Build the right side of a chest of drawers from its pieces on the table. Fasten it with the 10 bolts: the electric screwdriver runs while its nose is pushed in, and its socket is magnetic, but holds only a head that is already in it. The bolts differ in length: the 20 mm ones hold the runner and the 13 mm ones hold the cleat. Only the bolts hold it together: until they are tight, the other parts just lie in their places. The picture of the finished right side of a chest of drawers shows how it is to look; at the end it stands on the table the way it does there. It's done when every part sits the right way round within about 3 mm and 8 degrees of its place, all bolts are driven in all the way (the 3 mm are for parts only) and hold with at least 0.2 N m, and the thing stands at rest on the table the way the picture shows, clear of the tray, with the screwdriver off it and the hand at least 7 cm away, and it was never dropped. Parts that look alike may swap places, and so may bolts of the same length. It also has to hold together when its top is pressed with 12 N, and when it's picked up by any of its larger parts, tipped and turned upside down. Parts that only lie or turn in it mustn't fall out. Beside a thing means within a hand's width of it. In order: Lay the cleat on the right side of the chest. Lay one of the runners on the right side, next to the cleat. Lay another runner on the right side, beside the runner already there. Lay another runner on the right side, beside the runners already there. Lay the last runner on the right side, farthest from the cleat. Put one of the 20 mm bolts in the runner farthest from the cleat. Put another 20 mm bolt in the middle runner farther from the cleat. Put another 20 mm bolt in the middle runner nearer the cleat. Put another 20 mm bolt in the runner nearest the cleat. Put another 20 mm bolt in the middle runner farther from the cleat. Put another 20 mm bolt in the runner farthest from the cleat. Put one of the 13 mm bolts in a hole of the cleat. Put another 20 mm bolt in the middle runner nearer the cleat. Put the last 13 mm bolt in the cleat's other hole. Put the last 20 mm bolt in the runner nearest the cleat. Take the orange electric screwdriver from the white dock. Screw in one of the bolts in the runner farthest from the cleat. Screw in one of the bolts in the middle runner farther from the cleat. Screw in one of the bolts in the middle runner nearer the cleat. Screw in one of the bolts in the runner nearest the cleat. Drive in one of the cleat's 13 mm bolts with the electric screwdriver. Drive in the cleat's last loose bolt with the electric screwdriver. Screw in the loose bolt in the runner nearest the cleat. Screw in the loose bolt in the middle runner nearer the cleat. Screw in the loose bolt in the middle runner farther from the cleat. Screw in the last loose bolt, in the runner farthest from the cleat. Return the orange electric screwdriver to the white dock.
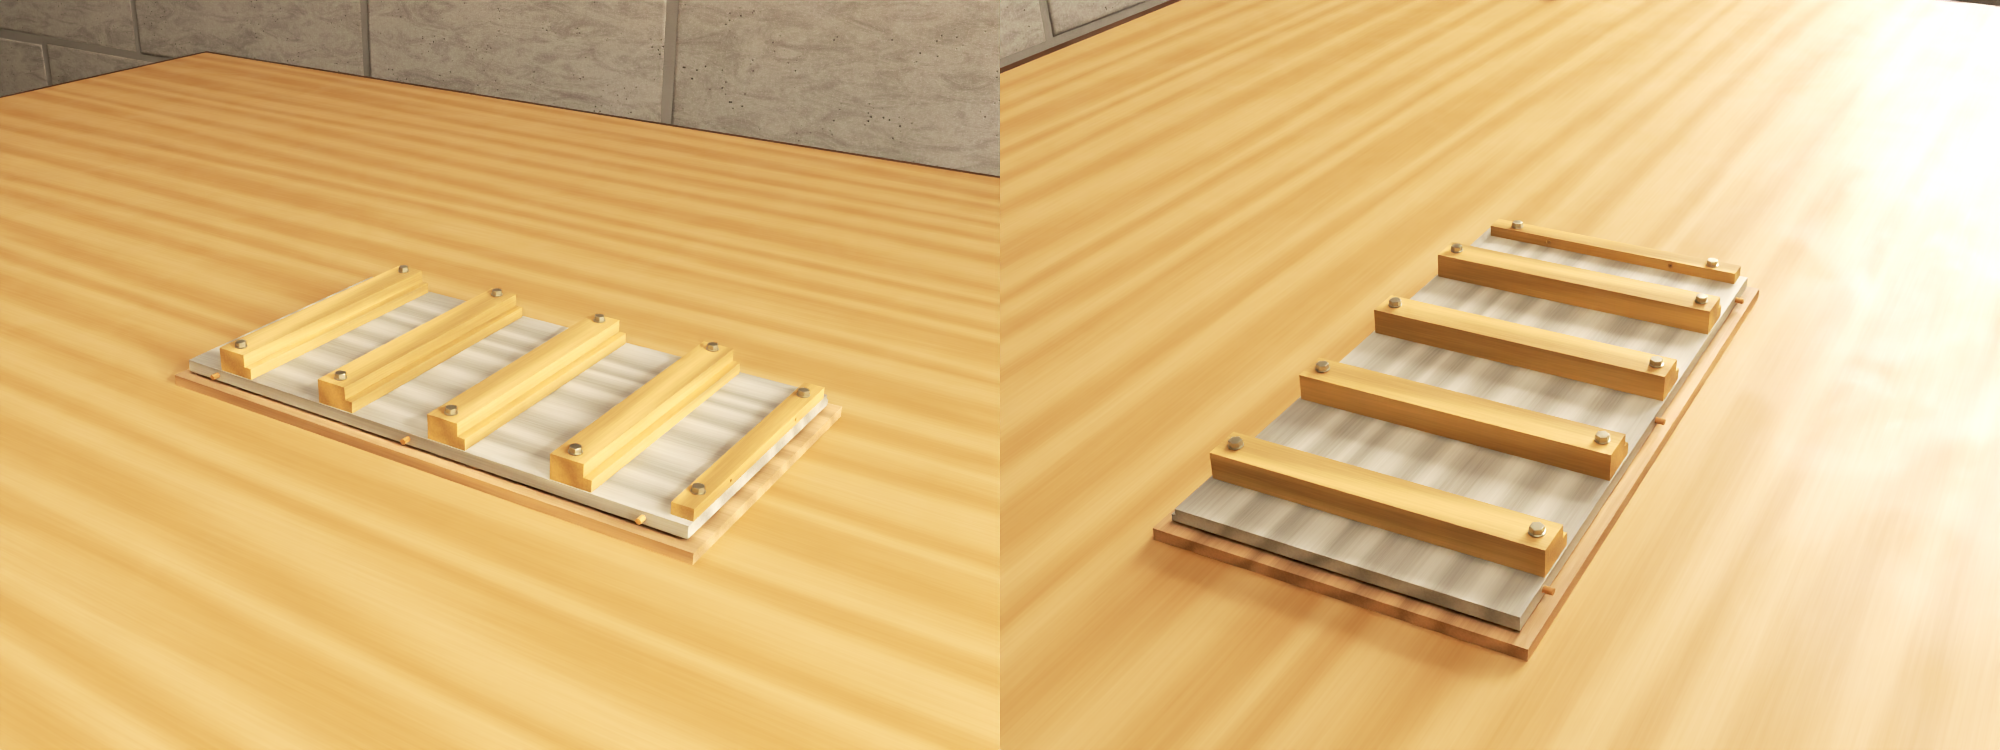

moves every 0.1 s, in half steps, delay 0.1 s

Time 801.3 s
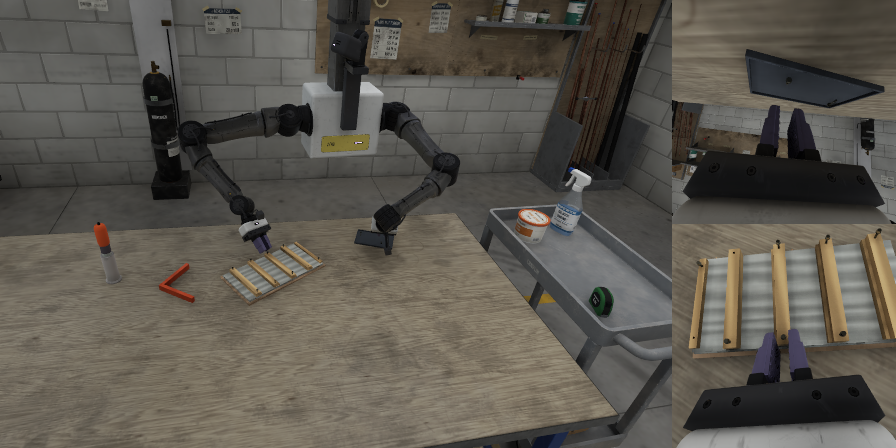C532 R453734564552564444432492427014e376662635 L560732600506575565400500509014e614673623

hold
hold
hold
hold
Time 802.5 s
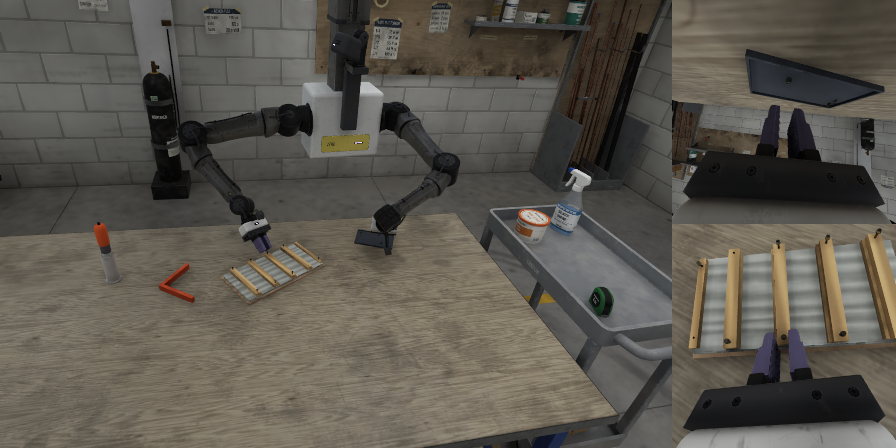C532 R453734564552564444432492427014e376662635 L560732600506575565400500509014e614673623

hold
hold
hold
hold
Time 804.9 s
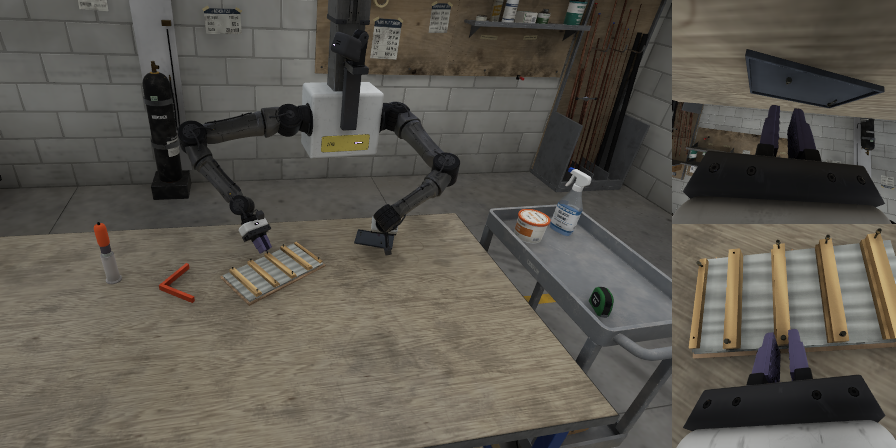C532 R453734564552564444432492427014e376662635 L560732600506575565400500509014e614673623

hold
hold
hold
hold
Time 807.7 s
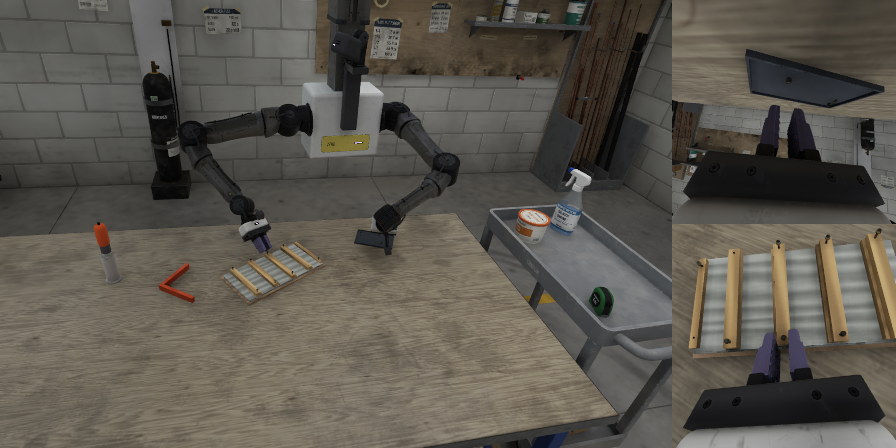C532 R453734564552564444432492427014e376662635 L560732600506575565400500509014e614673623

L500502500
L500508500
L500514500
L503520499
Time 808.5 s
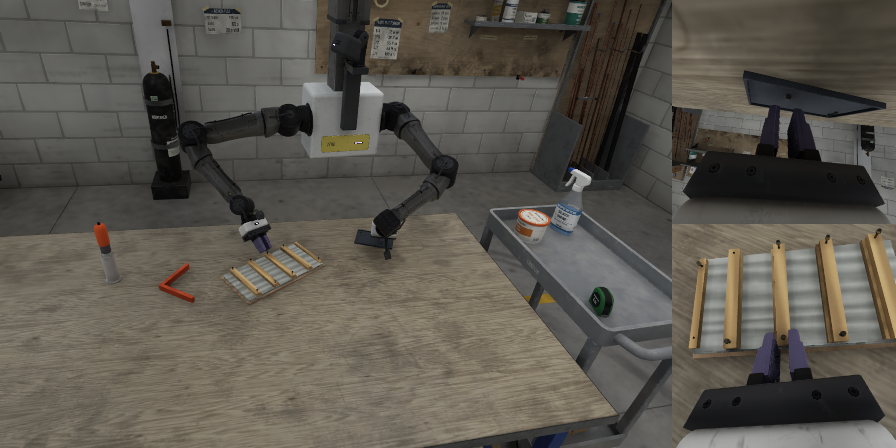C532 R453734564552564444432492427014e376662635 L560738600506575566400500509014e613677623

L500512500
L500508500
L498506499
L498504499
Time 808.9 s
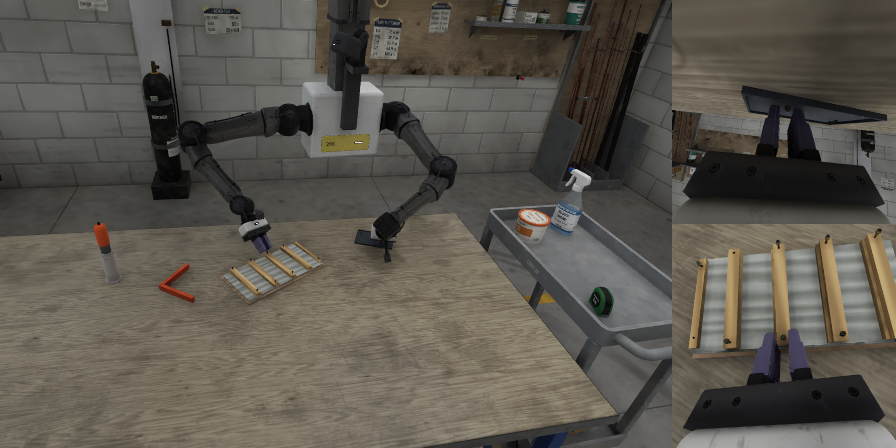C532 R453734564552564444432492427014e376662635 L560740600506575566400500509014e612677623

hold
hold
L500502500497500501495
hold
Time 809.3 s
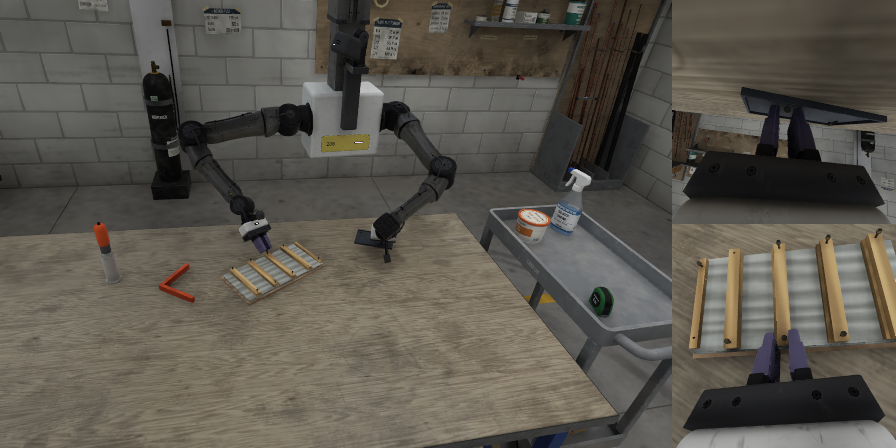C532 R453734564552564444432492427014e376662635 L560740600506575566400500509014e612677623

hold
hold
hold
hold
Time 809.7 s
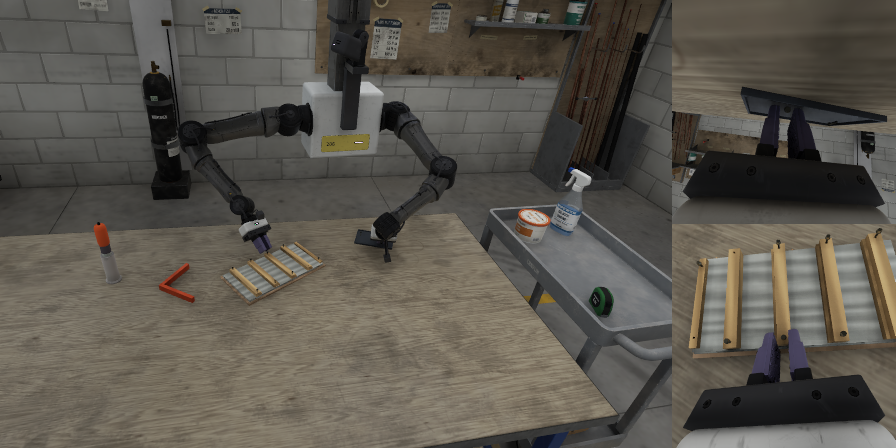C532 R453734564552564444432492427014e376662635 L560740600506576565400500509014e613677623

L498502499500500500504
L498502499500500500504
L498502499500500500504
hold
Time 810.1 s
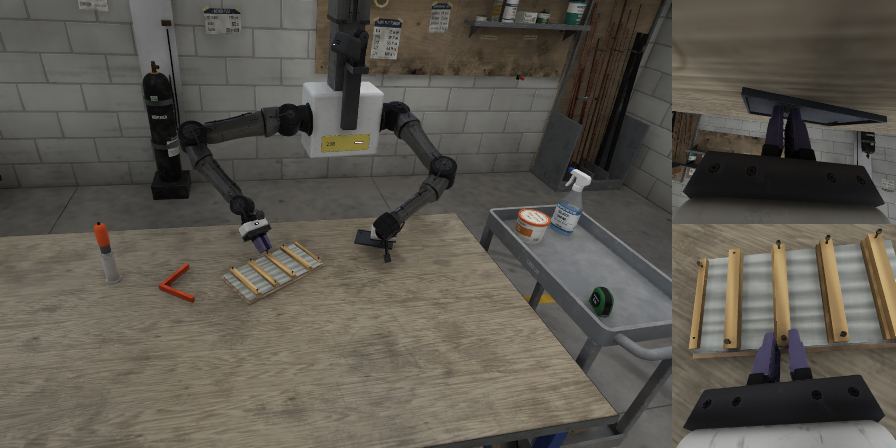C532 R453734564552564444432492427014e376662635 L560740599506576565400500509006e612677623

hold
hold
L499502502500500500504
hold
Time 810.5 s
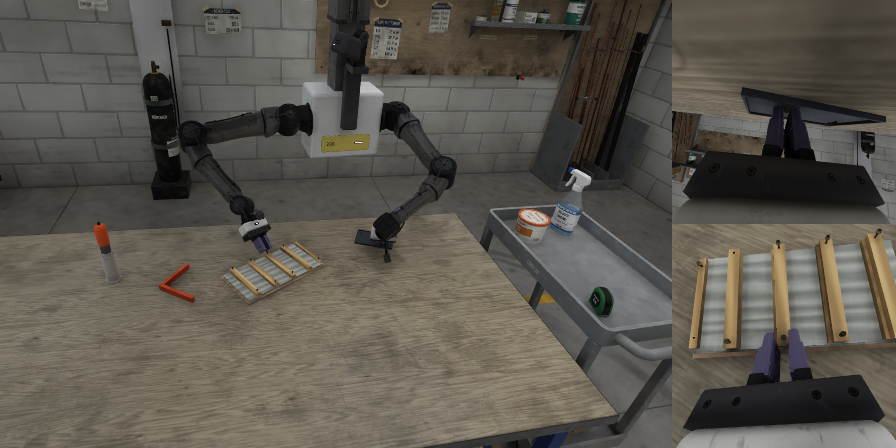C532 R453734564552564444432492427014e376662635 L560740599506576565400500509006e612677623

hold
hold
hold
hold
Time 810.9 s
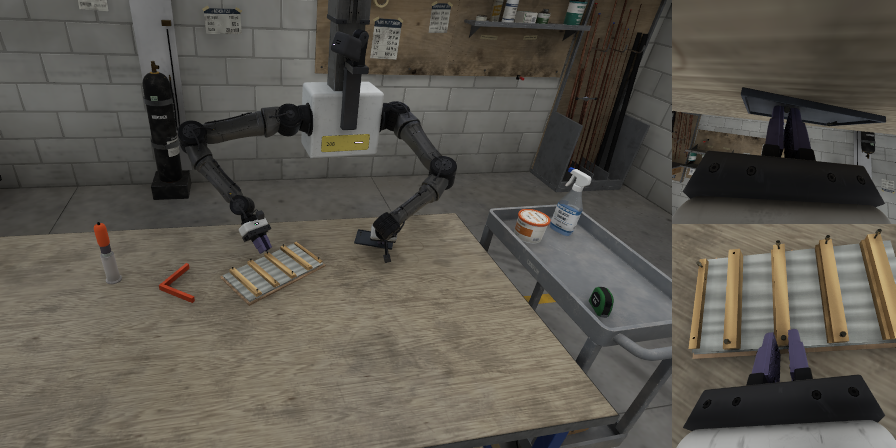C532 R453734564552564444432492427014e376662635 L560740599506576565400500509006e612677623

hold
hold
hold
hold
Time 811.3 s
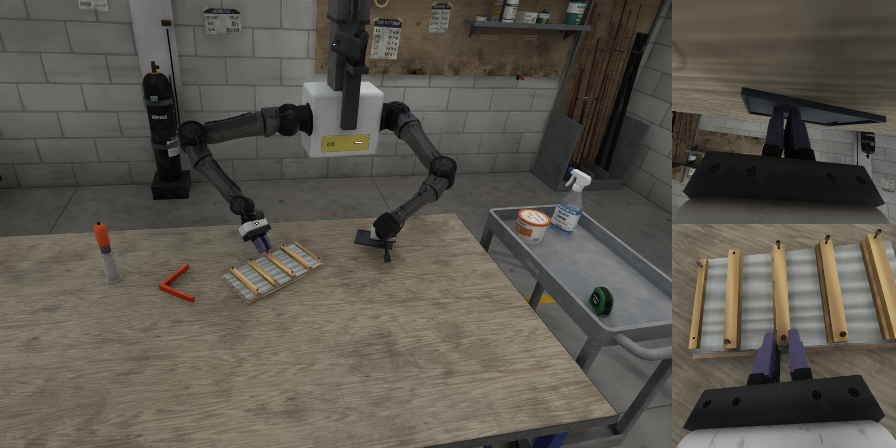C532 R453734564552564444432492427014e376662635 L560740599506576565400500509006e612677623

hold
hold
hold
hold
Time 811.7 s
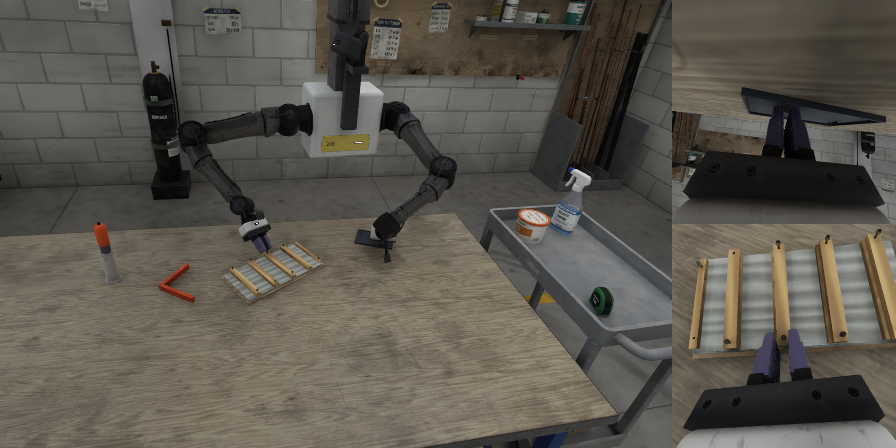C532 R453734564552564444432492427014e376662635 L560740599506576565400500509006e612677623

hold
hold
hold
hold
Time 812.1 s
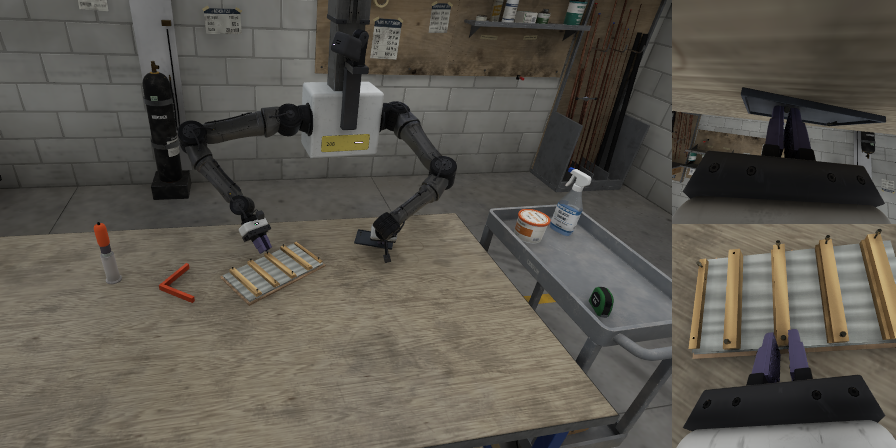C532 R453734564552564444432492427014e376662635 L560740599506576565400500509006e612677623

hold
hold
hold
hold
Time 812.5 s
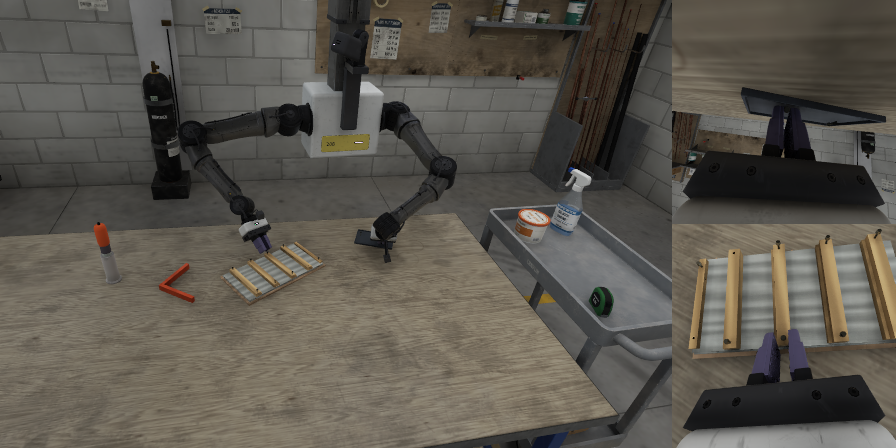C532 R453734564552564444432492427014e376662635 L560740599506576565400500509006e612677623

hold
hold
hold
hold
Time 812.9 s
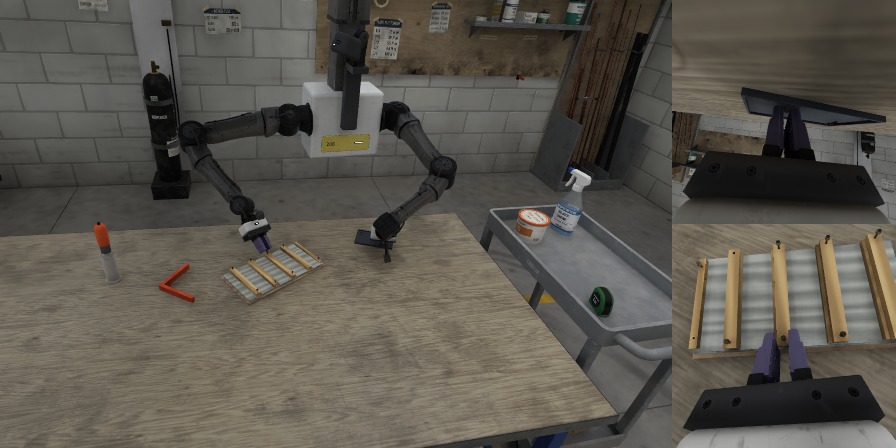C532 R453734564552564444432492427014e376662635 L560740599506576565400500509006e612677623

hold
hold
hold
hold
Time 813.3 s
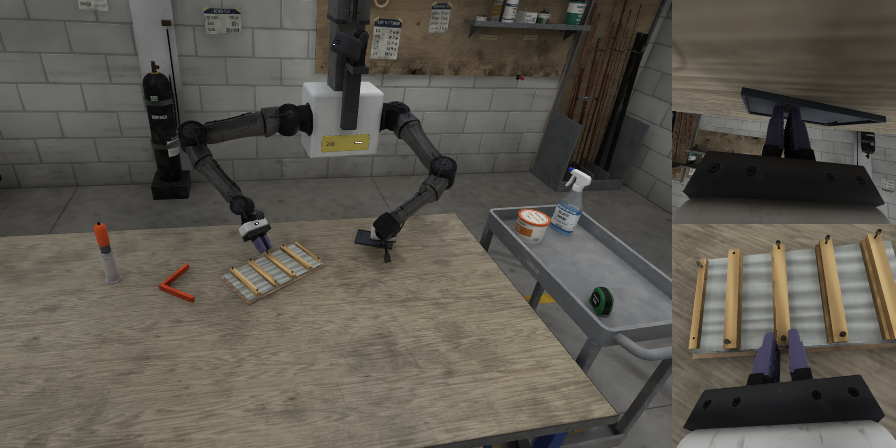C532 R453734564552564444432492427014e376662635 L560740599506576565400500509006e612677623

hold
hold
hold
hold
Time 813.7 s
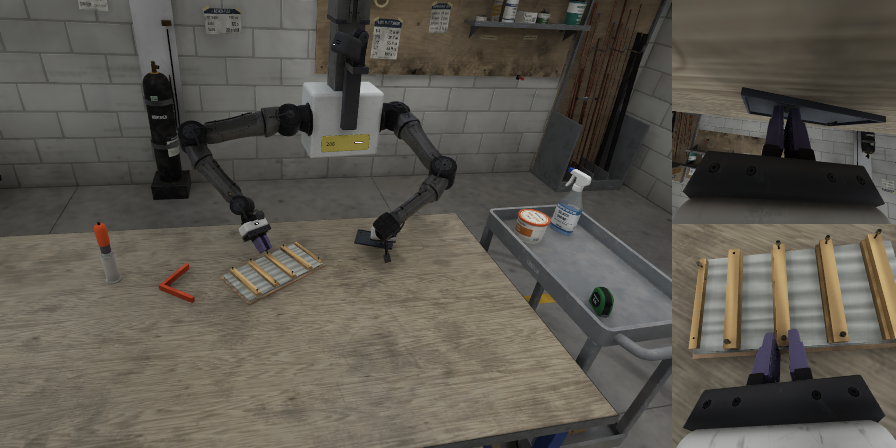C532 R453734564552564444432492427014e376662635 L560740599506576565400500509006e612677623

hold
hold
hold
hold
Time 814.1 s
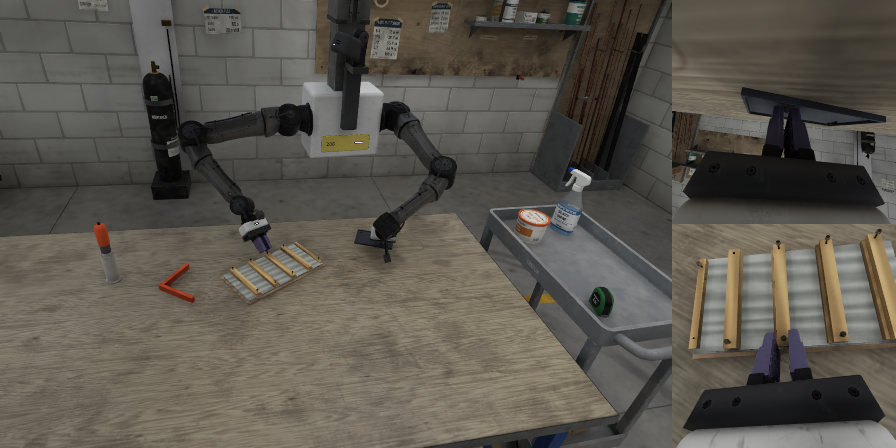C532 R453734564552564444432492427014e376662635 L560740599506576565400500509006e612677623

hold
hold
hold
hold
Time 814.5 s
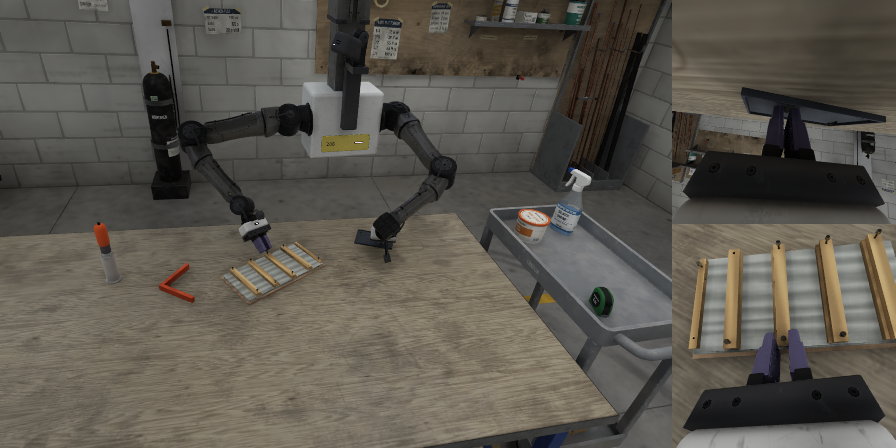C532 R453734564552564444432492427014e376662635 L560740599506576565400500509006e612677623

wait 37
L499500502500500500490
L499494502
L497486501499502502500
L485478498494506506500
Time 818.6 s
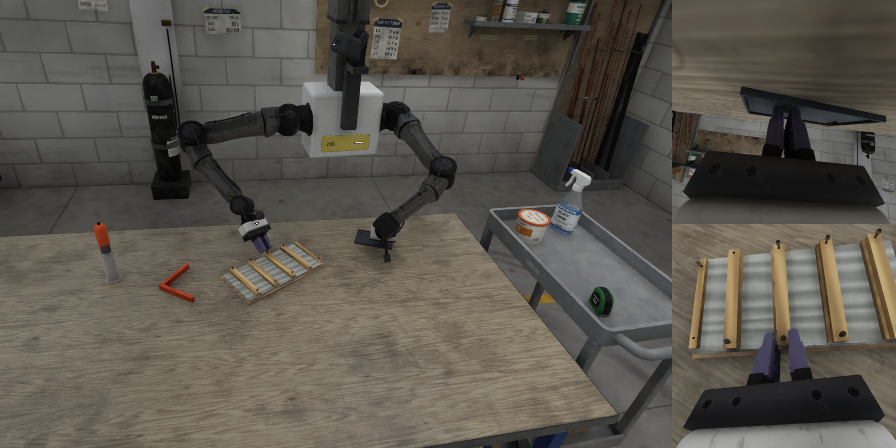C532 R453734564552564444432492427014e376662635 L560739600506576565400500509006e613676623

L468474495488510509500
L445478490477516512500
L424486487468524518500e474482484
L407494484462530521500
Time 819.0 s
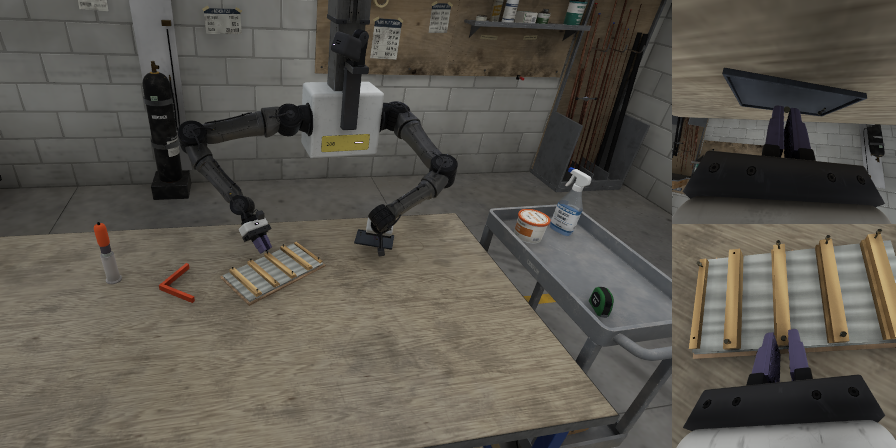C532 R453734564552564444432492427014e376662635 L551735598506584554402495519006e610673621

L401498482458532524500
L396498482457532525500
L394496482457532525500e458496484
L392496481457532525500
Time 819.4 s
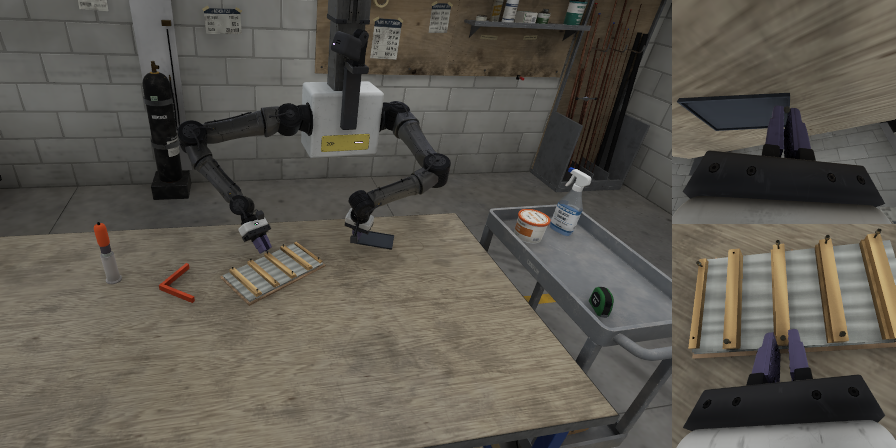C532 R453734564552564444432492427014e376662635 L530734594500597526411488544006e601672617

L392496481457532525500
L392496481457532525500
L394496482457532525500
L395498484457532525500e450506493
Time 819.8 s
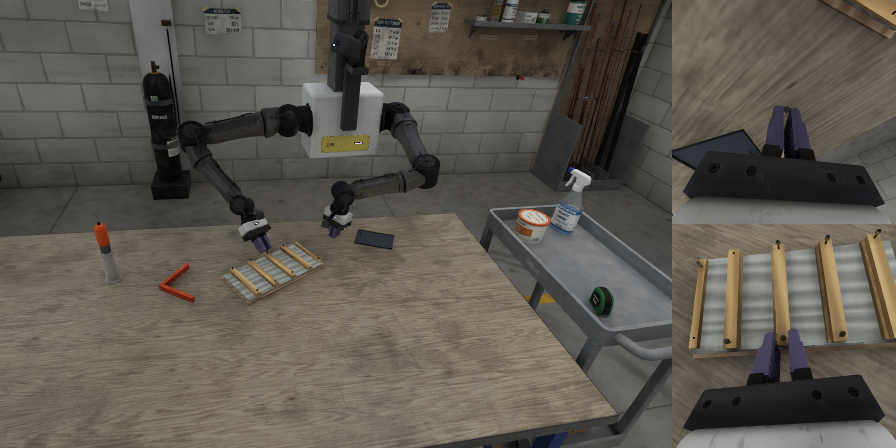C532 R453734564552564444432492427014e376662636 L507733591485599496427491567006e590673615

L401502482460530523500
L419508484468522518500
L440512487477516514500
L467514492488510509500
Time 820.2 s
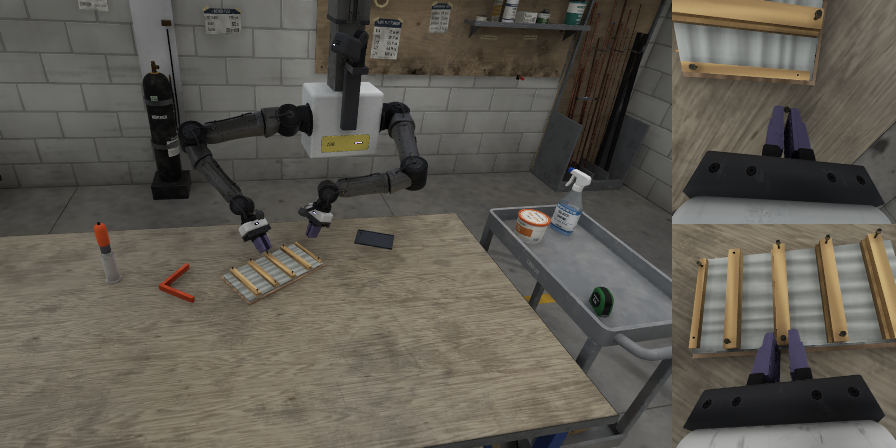C532 R453734564552564444432492427014e376662635 L488733588468592476442501581006e581676614

L487514494493504503500
L498510496497500501500
hold
hold
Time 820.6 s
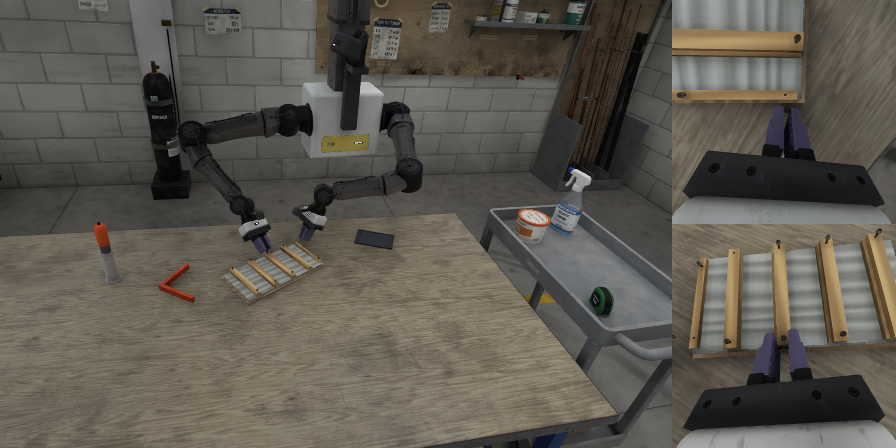C532 R453734564552564444432492427014e376662635 L485736587465590473444503583006e580677615

hold
L500500500
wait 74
L498502496500502500500
L494504491498504499500
L488506488
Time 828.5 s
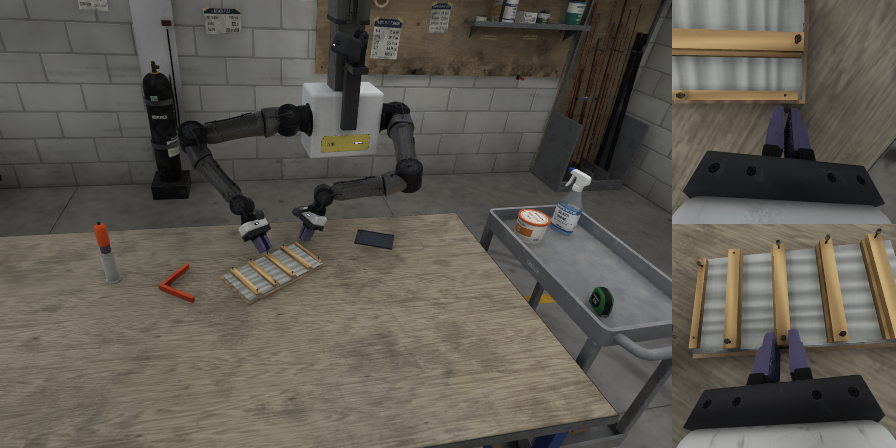C532 R453734564552564444432492427014e376662635 L484736586465590473445503584006e579677615

L487508490498502499500
L490506494
L494504494
L498504496
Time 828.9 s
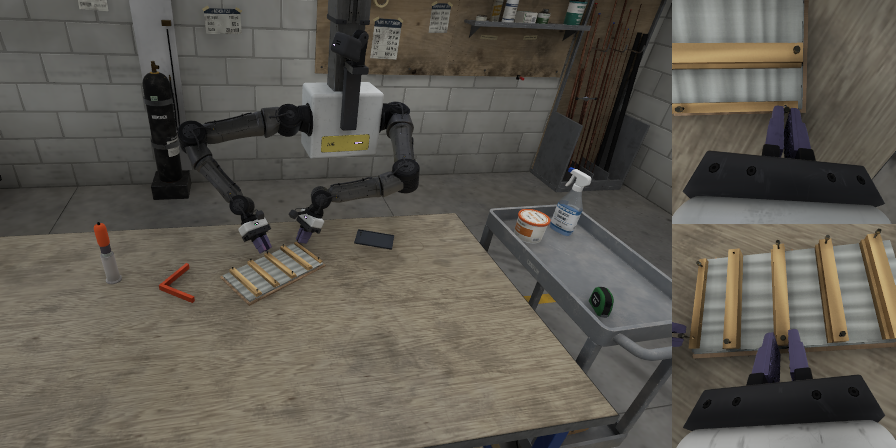C532 R453734564552564444432492427014e376662635 L482737584465590473446505584006e576678615

L500506500
L500506500
hold
hold
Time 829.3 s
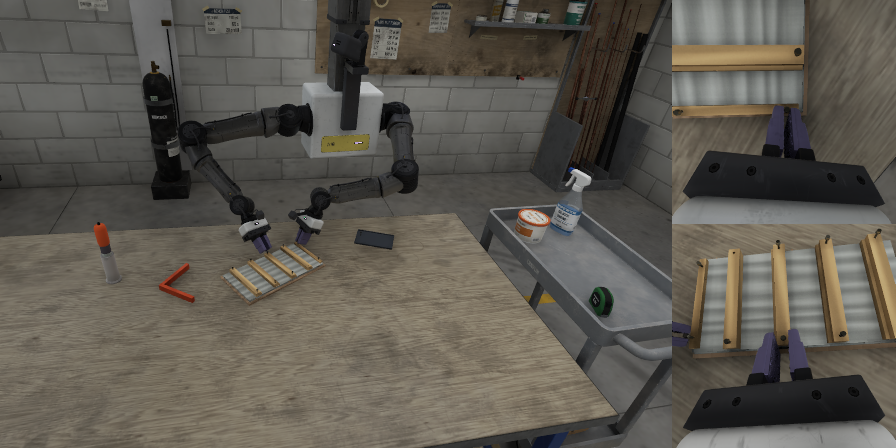C532 R453734564552564444432492427014e376662635 L482738584465589473446505584006e576678615

L498504499
hold
hold
L498500499
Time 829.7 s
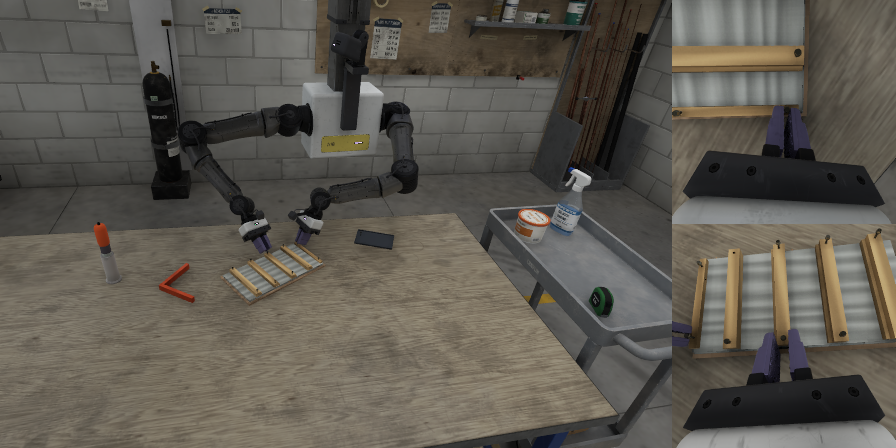C532 R453734564552564444432492427014e376662635 L482738584465590473446505584006e575679615

hold
L498500499497500505500
L499502502490500513500
L499504502490500513500
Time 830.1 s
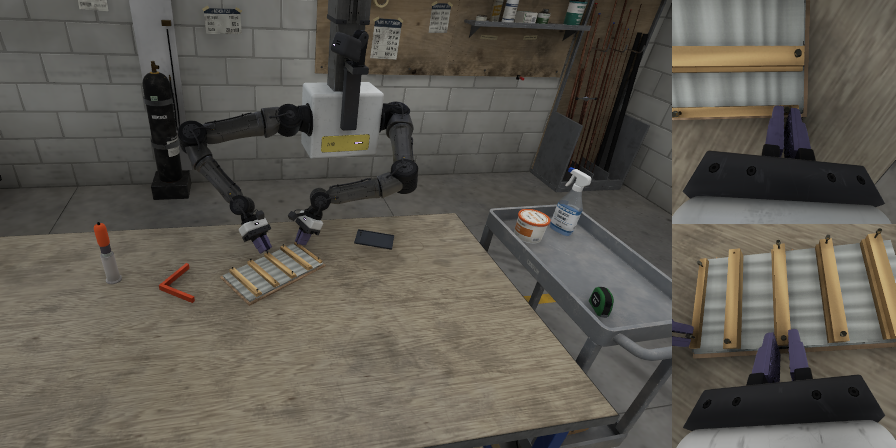C532 R453734564552564444432492427014e376662635 L482738584463588471446505584006e577680615

L500502500
L500500500499500502500
hold
L500500500
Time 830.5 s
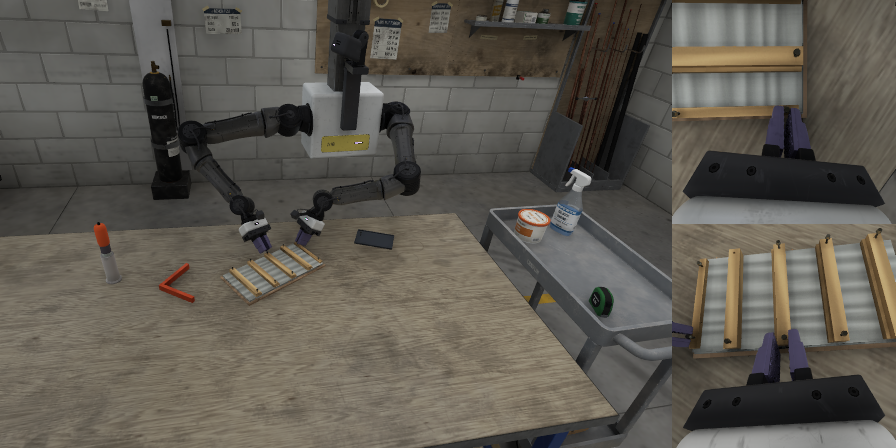C532 R453734564552564444432492427014e376662635 L482739584459585468446505584006e578681616

hold
hold
hold
hold
hold
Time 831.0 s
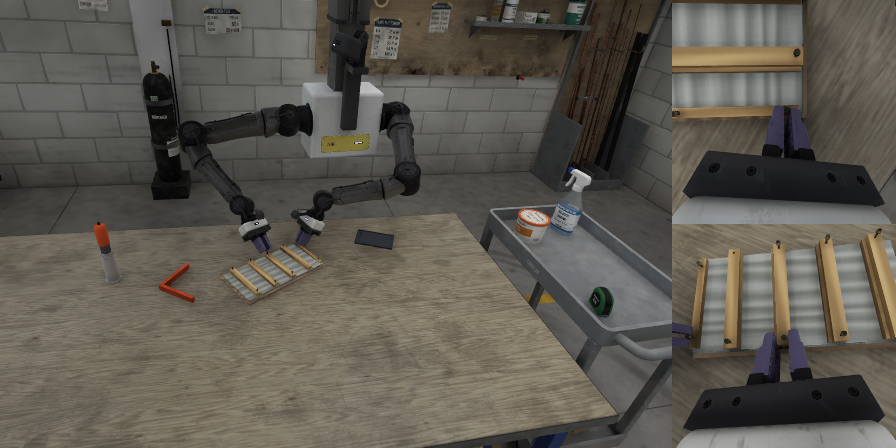C532 R453734564552564444432492427014e376662635 L482739584459585468446505584006e578681616

hold
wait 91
R500498500
R500492500 L500500500498500503500
R502484501503502499500 L501500498496500507500
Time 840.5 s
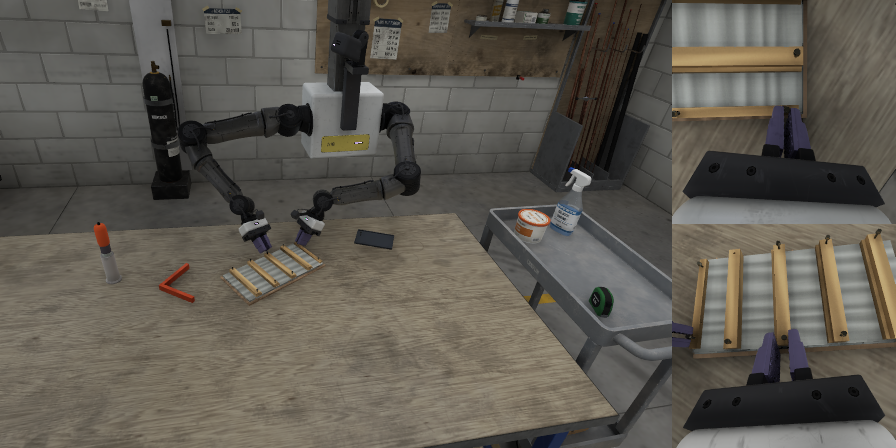C532 R453734564552564444432493428014e376662636 L482739584458585468446505584006e579681616

R508476507509508494500 L501502498492500509500
R517470510518516485500 L503502499490500513500
R528470515531528476500 L502502501490500513500
R540474519539536470496 L502502501491500511500
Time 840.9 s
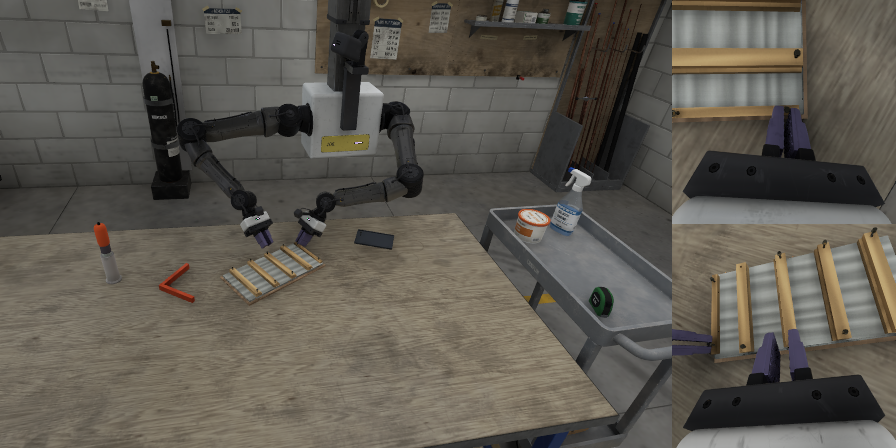C532 R456728566552566446423509436014e375660636 L482739584451579463445506584006e582685617

R547482523547542465500 L500502500493500508500
R548488525551546463495 L500502500498500503514
R552494527552548464500e513510475
R552498527553548467500 L501500498500500500508
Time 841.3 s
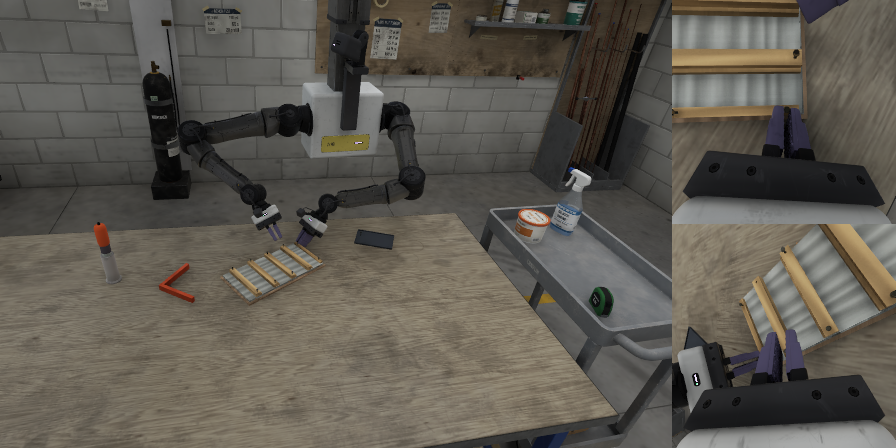C532 R466725571554571454416547474009e377662633 L482739584449576461445506583006e584686618

R554498526554550469500
R554502530556552473500 L500500500
R556502531557554476500 L500496500
R556502531556554478500 L500490500
